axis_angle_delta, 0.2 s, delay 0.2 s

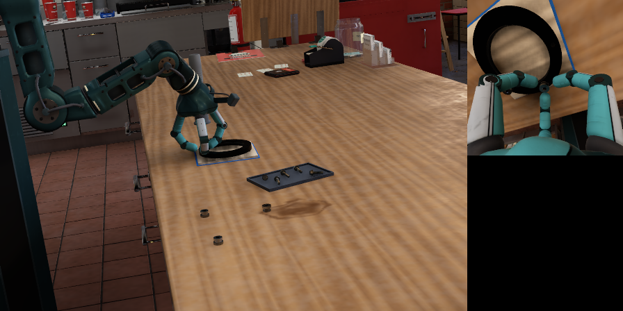R 341 215 778, 0 4 -100, -50 -86 -4, 28, tips 0 -22 136, 20 11 137, -19 11 136. Base. Camera 995 -1219 1194, -36 89 -27, 93 35 -11

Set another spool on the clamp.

position: 0.1 -0.2 1.0; rotation: 0.46 0.86 0.22 0.2; gripper: 2.7; index: -0.1 -0.1 0.0; middle: 0.0 0.0 0.0
base: 0.0 0.0 0.0
